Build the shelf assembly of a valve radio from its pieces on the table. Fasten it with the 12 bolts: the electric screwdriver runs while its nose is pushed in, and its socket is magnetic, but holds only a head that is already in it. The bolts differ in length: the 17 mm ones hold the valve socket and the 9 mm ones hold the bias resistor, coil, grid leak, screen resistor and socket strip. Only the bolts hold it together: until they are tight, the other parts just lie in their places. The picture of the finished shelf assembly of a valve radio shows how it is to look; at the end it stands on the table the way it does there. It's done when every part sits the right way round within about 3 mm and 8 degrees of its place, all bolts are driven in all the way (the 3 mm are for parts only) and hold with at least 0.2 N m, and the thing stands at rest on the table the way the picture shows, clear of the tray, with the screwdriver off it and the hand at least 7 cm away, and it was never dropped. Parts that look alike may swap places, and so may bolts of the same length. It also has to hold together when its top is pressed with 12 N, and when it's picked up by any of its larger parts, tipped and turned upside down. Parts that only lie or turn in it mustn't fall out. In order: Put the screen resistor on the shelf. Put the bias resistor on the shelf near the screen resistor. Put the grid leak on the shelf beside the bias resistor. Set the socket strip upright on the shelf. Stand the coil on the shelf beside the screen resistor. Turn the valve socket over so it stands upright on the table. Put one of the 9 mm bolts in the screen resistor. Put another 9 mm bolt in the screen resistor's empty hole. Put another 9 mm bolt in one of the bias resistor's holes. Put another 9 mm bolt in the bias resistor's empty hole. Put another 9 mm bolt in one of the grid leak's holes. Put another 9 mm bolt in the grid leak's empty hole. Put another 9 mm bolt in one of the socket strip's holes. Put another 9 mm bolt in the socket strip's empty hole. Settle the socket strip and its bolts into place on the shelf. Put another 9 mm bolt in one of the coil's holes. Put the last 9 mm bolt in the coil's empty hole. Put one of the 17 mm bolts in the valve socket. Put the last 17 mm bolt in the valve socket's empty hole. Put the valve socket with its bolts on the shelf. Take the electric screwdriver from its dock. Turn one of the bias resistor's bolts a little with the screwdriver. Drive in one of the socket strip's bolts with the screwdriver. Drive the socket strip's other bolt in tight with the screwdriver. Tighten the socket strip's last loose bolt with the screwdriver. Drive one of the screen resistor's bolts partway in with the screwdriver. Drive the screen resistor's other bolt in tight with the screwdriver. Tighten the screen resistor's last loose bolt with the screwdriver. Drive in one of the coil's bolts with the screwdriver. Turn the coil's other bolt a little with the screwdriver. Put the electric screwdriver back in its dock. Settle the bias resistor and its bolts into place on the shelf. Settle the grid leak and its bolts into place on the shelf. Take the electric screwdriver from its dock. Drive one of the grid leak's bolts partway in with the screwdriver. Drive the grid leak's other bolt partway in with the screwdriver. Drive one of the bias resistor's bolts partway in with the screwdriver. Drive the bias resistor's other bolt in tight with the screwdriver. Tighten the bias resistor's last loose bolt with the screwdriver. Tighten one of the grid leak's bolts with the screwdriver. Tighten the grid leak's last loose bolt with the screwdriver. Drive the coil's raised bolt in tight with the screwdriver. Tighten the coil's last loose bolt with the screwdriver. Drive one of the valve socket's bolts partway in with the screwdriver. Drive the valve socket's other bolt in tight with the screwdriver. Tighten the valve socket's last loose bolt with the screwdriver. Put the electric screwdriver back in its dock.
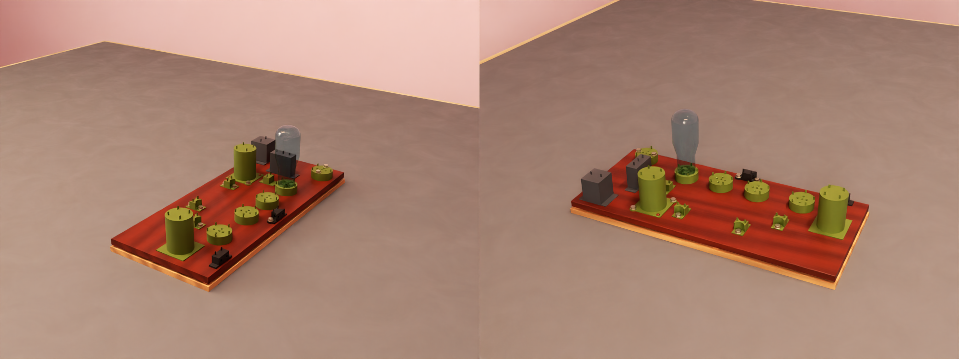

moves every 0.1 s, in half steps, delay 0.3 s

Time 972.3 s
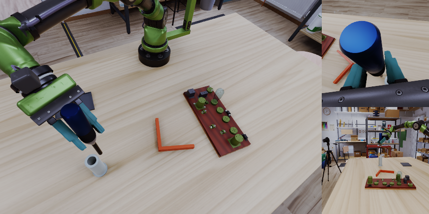C555 R474583287562565456442500419037e478545377

R590492535502488499500
R591494537500488500500
R590494540500488500500
R591494537500490500500
R591496537500490500500
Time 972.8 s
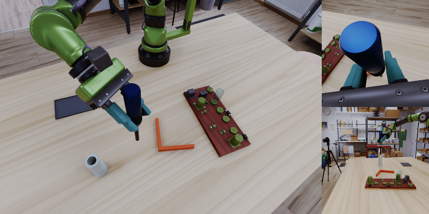C555 R498580297566565462450501413037e491532387

R591500537502488499500
R589502538502488499500
R589506538500490500500
R589510538500490500500
R587518539500490500500
